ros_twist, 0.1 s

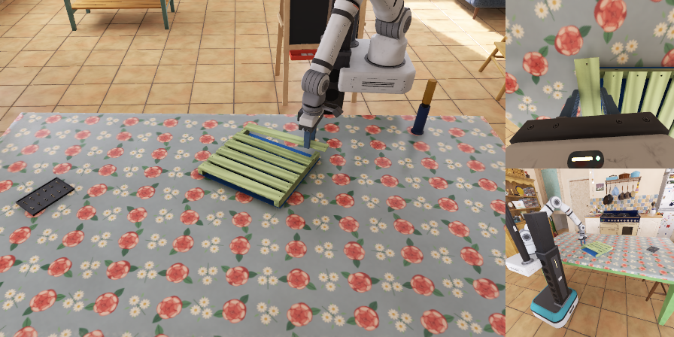R -253 -474 837, 1 0 -100, -37 -93 0, 39. Base. Camera -348 -1639 1672, -7 77 -64, 100 9 0

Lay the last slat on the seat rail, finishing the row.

twist: {linear: {x: -0.053, y: 0.026, z: -0.026}, angular: {x: 0.01, y: -0.03, z: -0.23}}
gripper: {position: 0.024}
cmd_vel: {linear: {x: 0.000, y: 0.000}, angular: {z: 0.00}}
